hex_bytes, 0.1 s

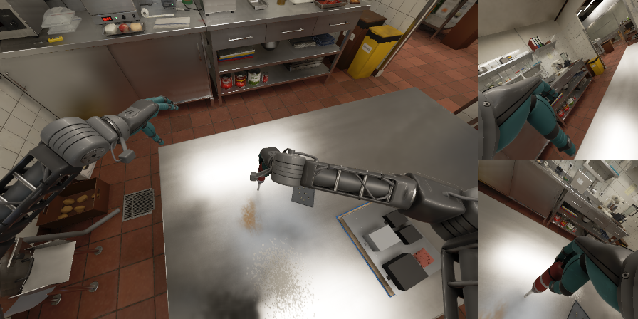R 96 537 283, 1 100 1, -8 0 100, 28, tips 15 24 124, 24 68 126, 6 65 125, -10 43 56. L -225 371 350, 19 88 43, -34 47 -82, 96, tips 15 12 123, 21 -106 124, 4 -106 125, -13 -107 122. Base. Head 3 59. Camera 1475, 0 86 51, 100 0 0

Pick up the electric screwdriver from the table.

800800800800800800DDC800800800800800800800800800800800800800800800800800800000800800800800800800800800800800800800800800800800800
